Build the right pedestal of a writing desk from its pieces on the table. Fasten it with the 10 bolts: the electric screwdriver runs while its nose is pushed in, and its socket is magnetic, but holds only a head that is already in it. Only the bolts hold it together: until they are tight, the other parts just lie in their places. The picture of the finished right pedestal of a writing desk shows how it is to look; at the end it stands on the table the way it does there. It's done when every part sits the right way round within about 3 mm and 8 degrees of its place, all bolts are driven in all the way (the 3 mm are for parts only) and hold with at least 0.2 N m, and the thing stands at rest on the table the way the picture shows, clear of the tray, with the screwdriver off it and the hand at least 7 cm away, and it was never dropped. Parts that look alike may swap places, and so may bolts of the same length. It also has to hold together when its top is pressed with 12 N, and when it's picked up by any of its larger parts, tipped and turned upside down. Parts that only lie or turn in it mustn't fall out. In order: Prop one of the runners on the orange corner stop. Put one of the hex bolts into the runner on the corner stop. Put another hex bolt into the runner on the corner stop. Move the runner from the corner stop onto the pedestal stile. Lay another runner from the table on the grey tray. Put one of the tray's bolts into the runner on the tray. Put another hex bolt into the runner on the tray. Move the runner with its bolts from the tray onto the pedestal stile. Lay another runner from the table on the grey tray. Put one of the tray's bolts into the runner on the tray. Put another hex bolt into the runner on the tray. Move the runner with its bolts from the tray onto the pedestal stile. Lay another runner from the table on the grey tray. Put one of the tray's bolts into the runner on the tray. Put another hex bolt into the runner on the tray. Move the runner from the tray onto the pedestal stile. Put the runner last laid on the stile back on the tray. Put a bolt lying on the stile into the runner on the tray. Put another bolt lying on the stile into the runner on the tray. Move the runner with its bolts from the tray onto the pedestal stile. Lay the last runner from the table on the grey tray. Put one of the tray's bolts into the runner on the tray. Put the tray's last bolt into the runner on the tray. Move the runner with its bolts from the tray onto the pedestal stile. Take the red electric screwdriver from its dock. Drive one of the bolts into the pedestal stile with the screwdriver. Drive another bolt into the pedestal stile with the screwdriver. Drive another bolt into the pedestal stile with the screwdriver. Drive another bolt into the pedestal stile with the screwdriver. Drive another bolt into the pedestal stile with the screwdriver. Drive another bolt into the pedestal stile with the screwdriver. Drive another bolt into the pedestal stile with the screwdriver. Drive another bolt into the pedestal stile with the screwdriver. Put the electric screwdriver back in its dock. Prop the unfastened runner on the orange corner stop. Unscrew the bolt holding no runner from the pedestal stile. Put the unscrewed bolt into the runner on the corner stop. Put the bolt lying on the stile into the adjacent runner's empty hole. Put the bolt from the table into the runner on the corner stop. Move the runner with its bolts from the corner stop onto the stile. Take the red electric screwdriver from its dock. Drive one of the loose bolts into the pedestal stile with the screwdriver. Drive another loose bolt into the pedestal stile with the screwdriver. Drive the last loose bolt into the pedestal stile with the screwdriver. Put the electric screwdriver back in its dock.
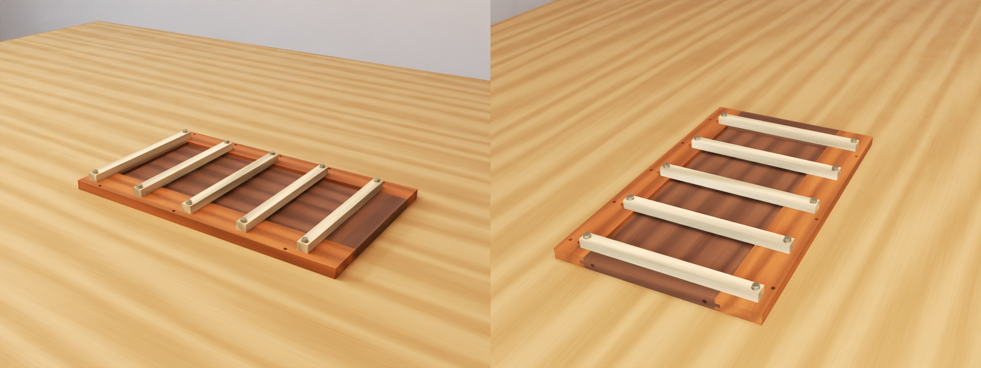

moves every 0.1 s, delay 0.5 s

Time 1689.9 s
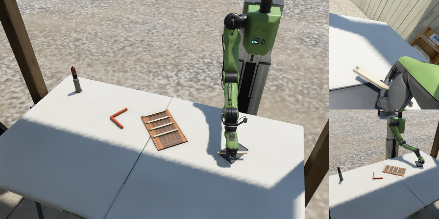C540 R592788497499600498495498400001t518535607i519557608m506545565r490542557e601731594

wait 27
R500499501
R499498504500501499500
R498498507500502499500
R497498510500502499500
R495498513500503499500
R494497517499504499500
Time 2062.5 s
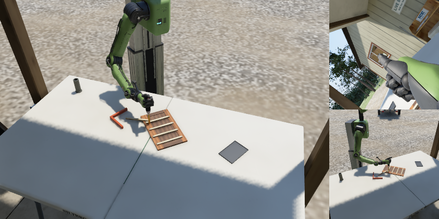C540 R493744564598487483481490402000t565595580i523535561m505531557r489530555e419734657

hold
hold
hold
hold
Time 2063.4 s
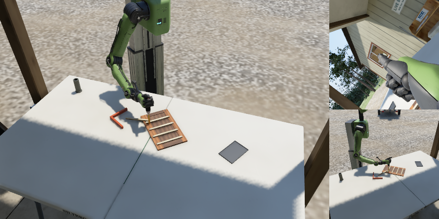C540 R493744564598486483481490402000t565595580i523535561m505531557r489530555e419734657

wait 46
R501500499
R501500497501501501500
R501500496
R502499497501501501500
R502496498
R501493499
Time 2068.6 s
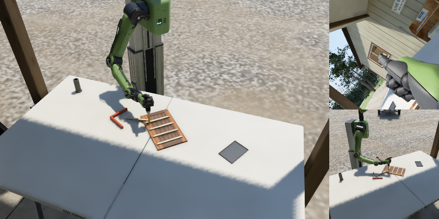C540 R493744564598486482481490402000t565595580i523535561m505531557r489530555e419734657

R502488499500499501500
R502484500500499502500
R502487500
hold
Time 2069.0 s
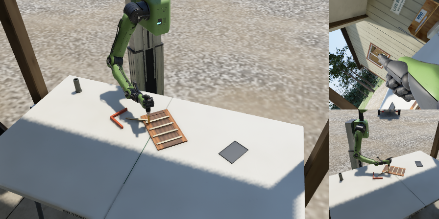C540 R494744562597487481480490403000t565595580i523535561m505531557r489529554e420734656

R500499501500500500500
hold
hold
R500499500
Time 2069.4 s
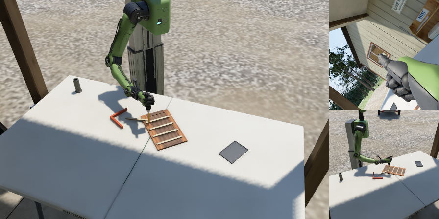C540 R494739562598488483481490402000t565595580i523535561m505531557r489529554e417733655

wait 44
R501496497500500500500
R502491491499500499500
R504485485498501498500
R505480481498501497500
R504481482499501497500
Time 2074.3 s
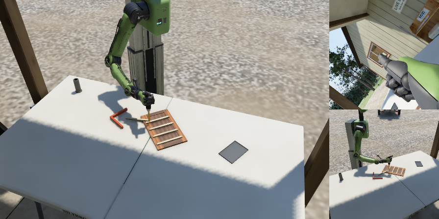C540 R494739562598488483482490402000t565595580i523535561m505531557r489529554e417733655

R503485487499501498500
R502491493
R501496497
hold
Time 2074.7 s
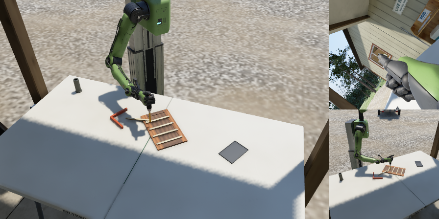C540 R496734557597485482481489403000t565595580i523535561m505531557r489529554e419733652

hold
hold
hold
R499499500 B497500495
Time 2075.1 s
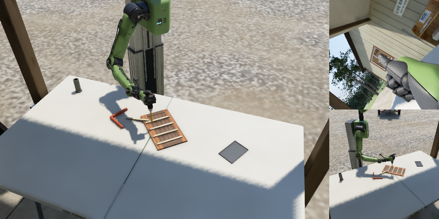C540 R496729552597482482479488403000t565595580i523535561m505531557r489529554e421733647

R496500498 B489500486
R488501496500499501500 B480500473
R480502495500499502500 B472501460
R475504493500500503500 B465502448
R475505492 B458502440
R479504494500500502500 B452503435
